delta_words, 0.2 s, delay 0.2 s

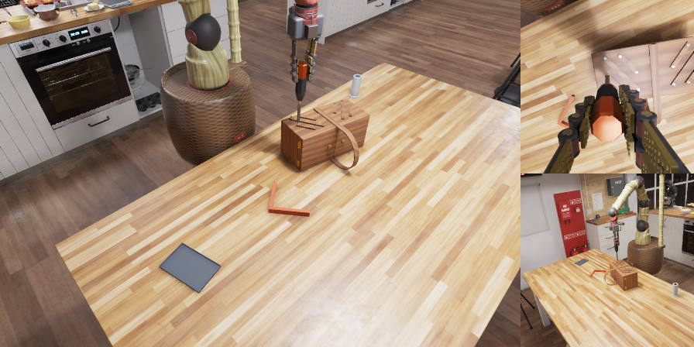R 117 481 992, -1 100 2, 92 1 39, 31. Base. Camera 1587, -2 67 74, 100 2 0

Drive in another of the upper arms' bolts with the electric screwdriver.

R down 4 away 1 tipaway 0 close 31
